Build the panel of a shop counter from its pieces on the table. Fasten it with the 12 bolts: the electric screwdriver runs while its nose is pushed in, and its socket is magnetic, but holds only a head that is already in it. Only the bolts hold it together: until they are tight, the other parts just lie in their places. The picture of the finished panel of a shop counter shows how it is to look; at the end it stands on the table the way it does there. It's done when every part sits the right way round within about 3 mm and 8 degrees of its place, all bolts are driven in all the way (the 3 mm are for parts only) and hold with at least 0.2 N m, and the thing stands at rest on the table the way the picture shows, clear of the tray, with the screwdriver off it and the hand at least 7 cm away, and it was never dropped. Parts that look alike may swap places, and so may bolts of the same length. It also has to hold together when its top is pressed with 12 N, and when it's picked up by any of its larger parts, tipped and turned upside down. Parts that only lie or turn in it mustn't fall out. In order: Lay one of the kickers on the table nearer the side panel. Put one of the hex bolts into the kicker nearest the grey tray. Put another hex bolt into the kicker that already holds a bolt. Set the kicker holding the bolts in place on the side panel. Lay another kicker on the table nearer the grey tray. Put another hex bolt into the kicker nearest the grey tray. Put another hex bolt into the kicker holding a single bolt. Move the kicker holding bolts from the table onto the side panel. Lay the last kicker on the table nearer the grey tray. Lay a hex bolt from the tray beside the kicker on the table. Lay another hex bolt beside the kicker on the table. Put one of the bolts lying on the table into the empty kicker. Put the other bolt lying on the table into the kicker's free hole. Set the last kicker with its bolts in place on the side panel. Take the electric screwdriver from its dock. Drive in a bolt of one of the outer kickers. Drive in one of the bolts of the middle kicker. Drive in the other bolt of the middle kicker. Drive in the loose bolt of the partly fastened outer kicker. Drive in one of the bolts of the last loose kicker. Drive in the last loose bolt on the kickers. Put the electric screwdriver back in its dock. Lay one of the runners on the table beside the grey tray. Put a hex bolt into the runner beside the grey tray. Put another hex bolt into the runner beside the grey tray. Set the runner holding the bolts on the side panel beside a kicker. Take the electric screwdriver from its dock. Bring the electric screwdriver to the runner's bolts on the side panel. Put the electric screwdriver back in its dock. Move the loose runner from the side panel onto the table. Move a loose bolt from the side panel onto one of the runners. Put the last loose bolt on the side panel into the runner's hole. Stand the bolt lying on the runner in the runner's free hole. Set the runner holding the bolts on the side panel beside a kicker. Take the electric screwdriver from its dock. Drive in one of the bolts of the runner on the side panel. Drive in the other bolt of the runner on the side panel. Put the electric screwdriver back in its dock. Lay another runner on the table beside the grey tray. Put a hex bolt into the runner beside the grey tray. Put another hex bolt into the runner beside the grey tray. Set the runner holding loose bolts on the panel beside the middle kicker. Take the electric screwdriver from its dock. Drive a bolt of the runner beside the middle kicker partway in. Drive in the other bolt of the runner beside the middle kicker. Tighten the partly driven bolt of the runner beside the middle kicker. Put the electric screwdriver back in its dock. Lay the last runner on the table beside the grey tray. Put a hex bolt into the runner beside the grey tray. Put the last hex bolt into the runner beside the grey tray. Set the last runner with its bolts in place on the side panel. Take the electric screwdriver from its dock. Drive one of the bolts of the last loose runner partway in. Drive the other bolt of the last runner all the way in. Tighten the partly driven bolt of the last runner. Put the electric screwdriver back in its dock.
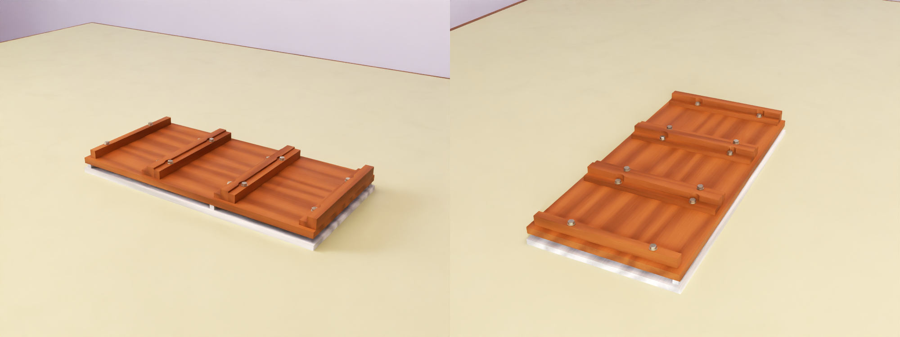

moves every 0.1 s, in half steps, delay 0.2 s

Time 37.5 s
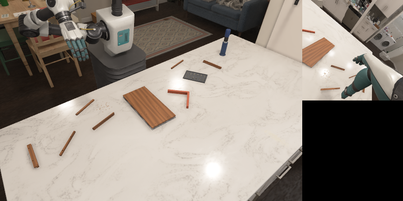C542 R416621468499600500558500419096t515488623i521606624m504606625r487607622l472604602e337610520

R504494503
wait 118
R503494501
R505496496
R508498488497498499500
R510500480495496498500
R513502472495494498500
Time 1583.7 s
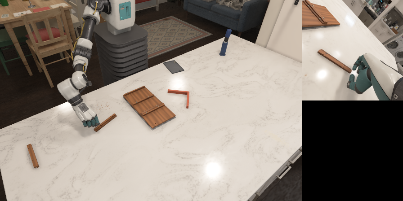C542 R423700427499600500577500436008t518530605i518562606m506543573r490540565l479539559e397653520

Rt500499500
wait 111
Ri500501500
R507496506
R516498510497500499500
R532504522496500495500
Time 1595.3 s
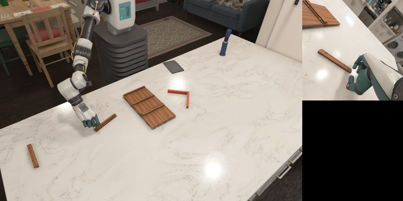C542 R423700427499600500577500436013t517527606i518567608m506544574r490540566l479539560e397653520

R547508535494500492500
R554516541493500490500
R553520537492500493500
R538522529495500494500
R523520520
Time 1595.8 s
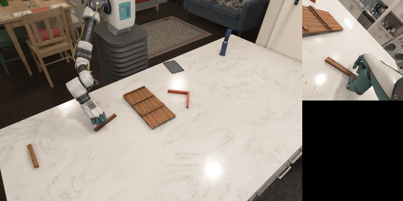C542 R434704434505600495577493436013t517527606i518567608m506544574r490540566l479539560e394662528

R507518510
R503514507499500498500
R502510504
R503506505
hold
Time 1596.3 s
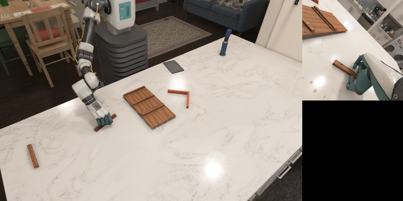C542 R437709436507600494577490436013t517527606i518567608m506544574r490540566l479539560e394665530

hold
Rt501502500i500497500
Rt500505500i500495500
Ri500495500
Rt500503500i500495500
Ri500495500
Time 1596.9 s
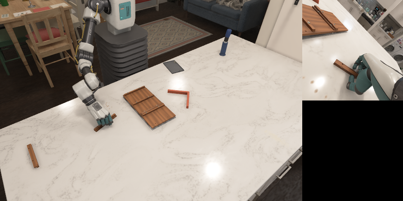C542 R437709436507600494577490436008t517530606i518564608m506544574r490540566l479539560e395665530

Rt500497500i500499499
Rt500500499i500497498m500500499r500500499l500500499
Rt501502499i501497498m500500497r500500497l500500497
Rl501500497
Rt501504499i501495499m500500497r500500497
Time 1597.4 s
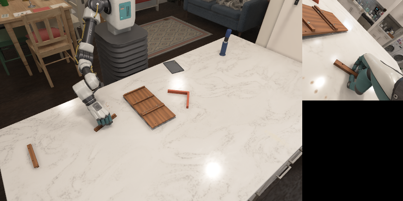C542 R437709436507600494577490436007t517530606i518560607m506544573r490540566l479539559e395665530

Rt500504498i501494498m500500497r500500497l501501497
Rt500505498m500500497
Rm500500497r500500497l500500498
Rm500500497r500501497l500500498
Rm500500497l500500498
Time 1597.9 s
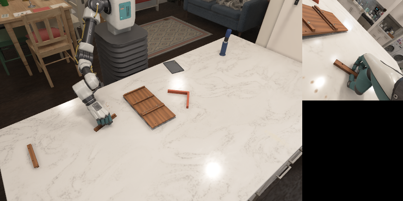C542 R437709436507600494577490436006t518531607i518560608m507544568r490540561l479540555e395665530

Rm500500497r500501497l500501498
Rl500501498
Rm500501498r500501498
Rl500501499
Rr500501499
Rr500501499
hold
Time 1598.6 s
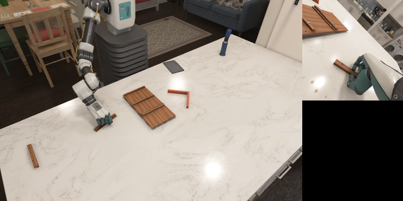C542 R437709436507600494577490436006t518531607i518560608m507545563r490542556l478542551e395665530

R501494502
R501492502
R501486502i501493497
R500478504
R500470504
R499466503
R500470500
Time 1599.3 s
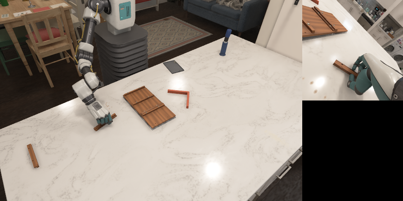C542 R437707436507600494577491437006t518532607i518560608m507545563r490543556l478542551e393665530

R500476500
R501486502
hold
hold
hold
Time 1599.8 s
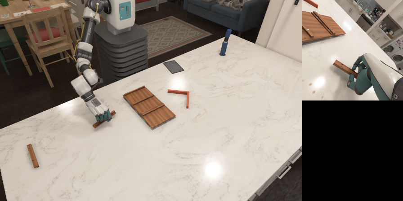C542 R437702436507600494577490436006t518532607i518560608m507545563r490543556l478542551e393664530

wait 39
R500494504500498500500
R503494512500494500500
R506492523500488500500
R512490541500480500500
R519486555500474500500
R523484569502466499500
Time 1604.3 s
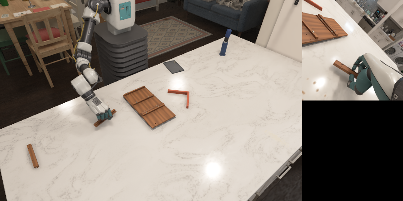C542 R438702440508600494581490443006t518532607i518560608m507545563r490543556l478542551e390664531

R527482578501462497500
R527482582501460497500
R528480584501460497500
R527478582502460499500
R527478582504458498500
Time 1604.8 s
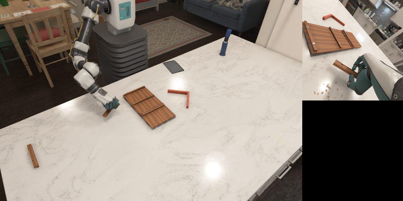C542 R444698458510599497595490470006t518532607i518560608m507545563r490543556l478542551e382666535

R526480580504458498500
R524480579503458496500
R524480579501460497500i501493496
R523482578502462499500
R524484570502464499500
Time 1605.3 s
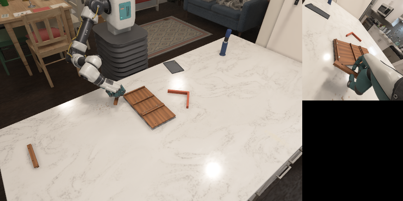C542 R450694478511599502599488504006t518532607i518560608m507545563r490543556l478542551e379666538

R520486557502470499500
R513488538502480499500
R508490523502488499500
R503494512
hold
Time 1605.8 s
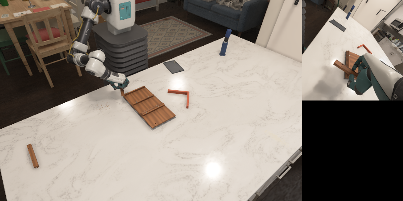C542 R454692490511599505596488525006t518532607i518560608m507545563r490543556l478542551e381668539

hold
R501496502
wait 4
B500502501
B500508504
B501517509
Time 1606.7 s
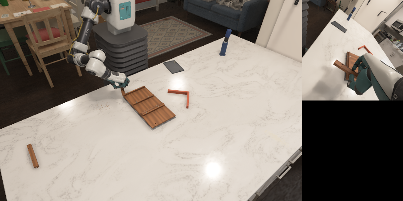C542 R455692490511599506596487526006t518532607i518560608m507545563r490543556l478542551e381668539

B501527514
B501537518
B501546522
B501553526
B501560530
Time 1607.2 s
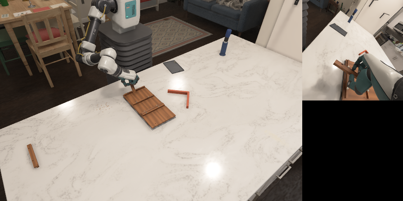C542 R478692502511599506594488532006t518532607i518560608m507545563r490543556l478542551e399668545

B501565533
B501567535
B501571536
B501571536
B501571536
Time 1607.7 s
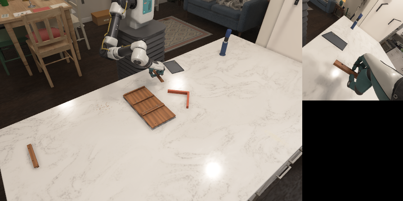C542 R516692525510599508590488542006t518532607i518560608m507545563r490543556l478542551e435668561

B501568534
B501566533
B501560530
B501553527
B501547523
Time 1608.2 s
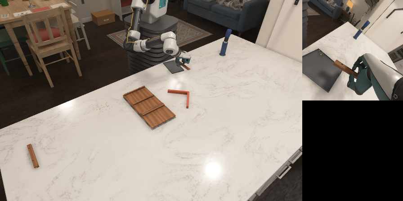C542 R555691557509599509584488553006t518532607i518560608m507545563r490543556l478542551e470668581

B501537519
B501528515
B501519510
B500509504
hold
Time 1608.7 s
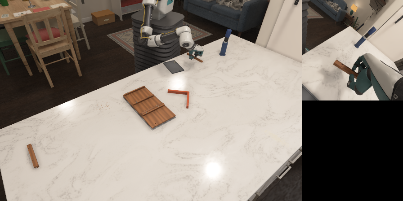C542 R574692574508599509581488558006t518532607i518560608m507545563r490543556l478542551e488668594

hold
hold
hold
hold
hold
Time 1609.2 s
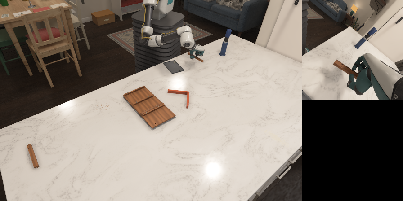C542 R574692575509599509581488558006t518532607i518560608m507545563r490543556l478542551e488668594

hold
hold
hold
hold
hold
hold
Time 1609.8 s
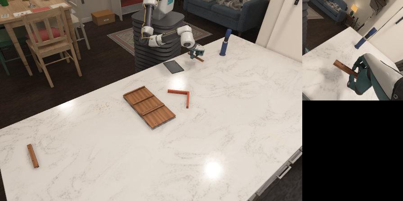C542 R574692575509599509581488558006t518532607i518560608m507545563r490543556l478542551e488668594

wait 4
Rt499504497
hold
R502502504
R502512504t500504498
R503528505
R503544507500502500500
R506554508
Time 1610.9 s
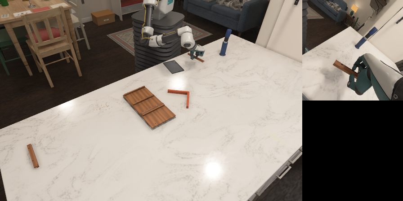C542 R575694575508599509581488558006t517532607i518560608m507545563r490543556l478542551e489669596

R506556508
R505546506
R501532506
R498520505
R497514504
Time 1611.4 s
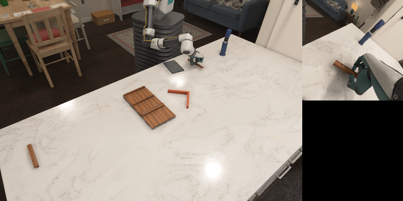C542 R576707576509599510581487557006t517532607i518560608m507545563r490543556l478542551e492674602

hold
hold
R501498502
hold
hold
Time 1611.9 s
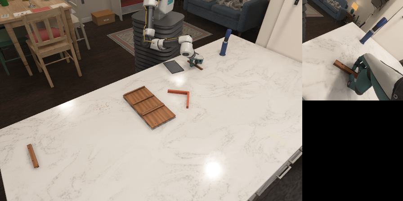C542 R576709576509599509581488557006t517532607i518560608m507545563r490543556l478542551e492675603

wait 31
Rt499504498
hold
hold
hold
Rt500503499i501495498
Rt500501500i500499500
Rt500498500i500502500
Rt500497501i500503500
Rt500497500
Rt500498500
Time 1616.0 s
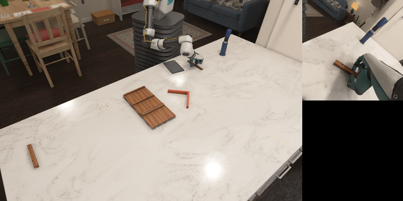C542 R576709576509599509581488557007t517531607i518561608m507545563r490543556l478542551e492675603

Rt499495500i499503500
Rt499495501
R498494501t499494501i499504500m500499503r500499502l500499501
R498490501t500496501m500500506r500497503l501497503
R498486501500502500500i500501499m500500506r500498506l500498505
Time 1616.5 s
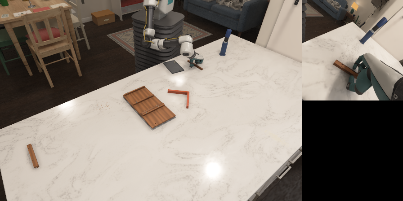C542 R576709576509599509581488557014t517526606i517566608m507544564r490542556l478541551e492675603

R497478499501506502500t501502499m500500506r500499504l500499503
R493472494499510503500t501508500i501494500m500499506r500500507l500500506
R488470484498518505500t501511499i501495500
R482472475499526507500t500509500i500495500
R478478466500534509500t500501500i500495500
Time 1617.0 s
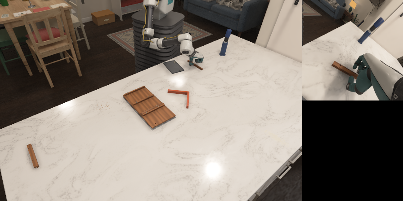C542 R574705575507599508585490552008t518530607i518563608m507543574r490540565l479539559e489673600

R474484463500536509500t500498500
R474488463498538510500t500499500
R472488464498540510500t500503500
R472490464497540508500t500501499i500498499
R472490464499540507500t500504497i501495497m500500498r500500498l500500498
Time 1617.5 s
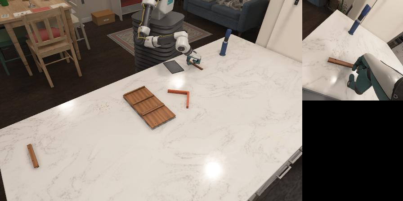C542 R568701565502600507597497523003t518533607i518559608m507543574r490540566l479539560e479667596

R472490464499542507500t500501500i500501500m499500500r499500500l501500500
R470492463499542507500i500502501r500500501l501500500
R469494462499540507500r500500501l500500501
R469496462499540507500m500500501
R470496459499540507500
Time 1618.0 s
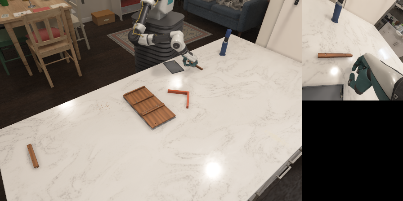C542 R561700555497600506599503488001t518535606i519558608m506543574r490540566l479539560e469660593

R470496459499540507500
R470496459498540505500
R470496459496542506500
R468494460498542505500
R469492462498540505500
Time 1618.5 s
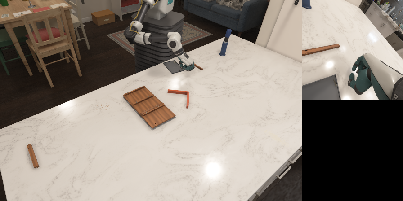C542 R553700545495600507589508455001t518535606i519559608m506543574r490540566l479539560e464655592

R467492462497540504500
R467494462497540504500
R467496462497540504500
R466498461497542504500
R466496461496542502500
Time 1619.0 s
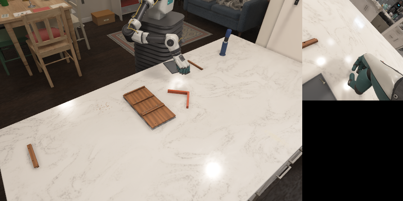C542 R544699534494600508565510425001t518535606i519559608m506543574r490540566l479539560e461651590

R469494462496542502500
R469494462496540502500
R467496462496540502500
R467494462495540503500
R467492462494540501500
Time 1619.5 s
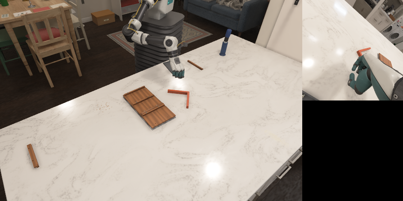C542 R537698524496600507538508408001t518535606i519559608m506543574r490540566l479539560e462652590

R466492465496542500500
R466492465496542500500
R468492464496542500500
R468494464496540500500
R465496468494540501500
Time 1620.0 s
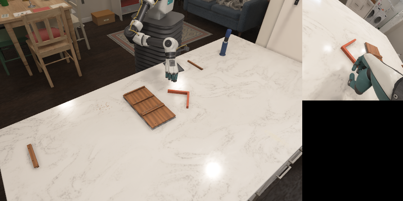C542 R529697515498600505503505400001t518535606i519559608m506543574r490540566l479539560e466655590

R464498470494540501500
R466496474496536500500
R472494478496530500500
R480496485497520499500
R488500492498514501500
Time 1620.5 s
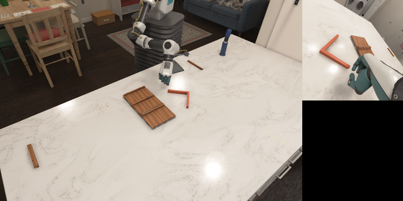C542 R521697506500600501470501404001t518535606i519559608m506543574r490540566l479539560e472657590

hold
hold
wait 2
R499496503
hold
hold
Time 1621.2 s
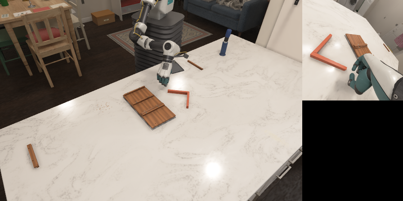C542 R520698505499600501466501406001t518535606i519559608m506543574r490540566l479539560e474658590

hold
B500502499
B501508496
B502518492
B503528487
B505537483
B506544479
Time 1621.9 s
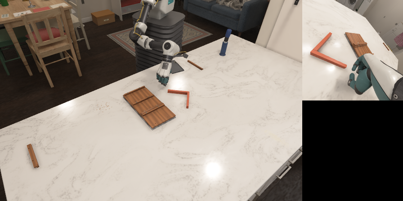C542 R519698510499600501464501407001t518535606i519559608m506543574r490540566l479539560e475658596

B507552476
B508559473
B509564470
B509567468
B510570467
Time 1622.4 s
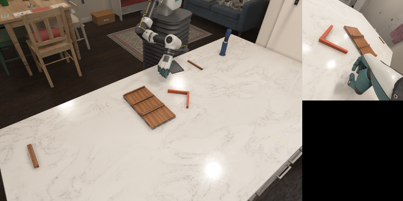C542 R522698534499600501455501411001t518535606i519559608m506543574r490540566l479539560e486658620

B510571467
B510571467
B510570467
B510567469
B509562471
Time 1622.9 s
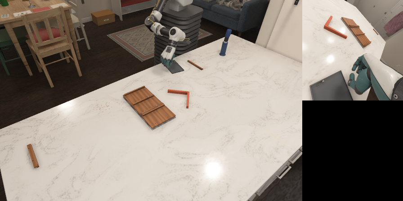C542 R528698560499600501445500416001t518535606i519559608m506543574r490540566l479539560e502658652

B508558473
B506551476
B505544479
B504535483
B504527488
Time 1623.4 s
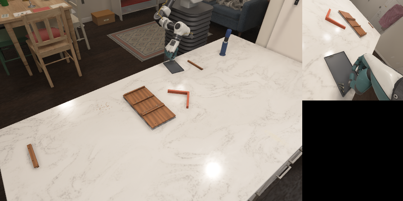C542 R535697581499600501438500422001t518535606i519559608m506543574r490540566l479539560e518658675

B502517492
hold
hold
hold
hold
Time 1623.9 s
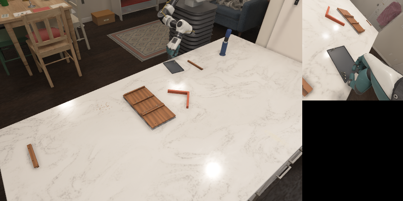C542 R537698586500600501436501423001t518535606i519559608m506543574r490540566l479539560e523658681

hold
hold
hold
hold
hold
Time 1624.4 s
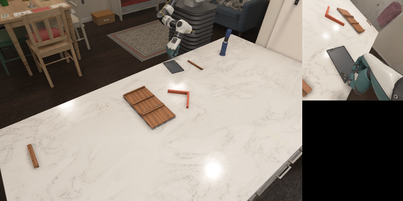C542 R537698586499600501436500423001t518535606i519559608m506543574r490540566l479539560e523658681

hold
hold
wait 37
R501498502500496500500
R504504498502492499500
R505512496504484498500
